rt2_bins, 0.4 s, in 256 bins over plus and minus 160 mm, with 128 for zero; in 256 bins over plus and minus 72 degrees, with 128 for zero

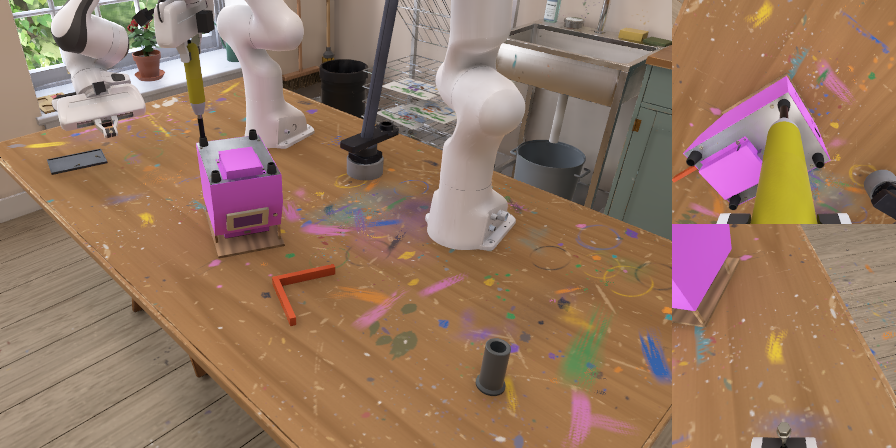R 537 -344 170, 17 77 -62, 97 -23 -2, 2. L 431 -95 394, -1 1 -100, -83 -56 0, 34. Camera 1031 974 735, -58 -61 -54, -73 69 0

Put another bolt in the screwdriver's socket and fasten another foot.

0 135 198 157 156 120 128 244 128 128 126 128 128 128 255
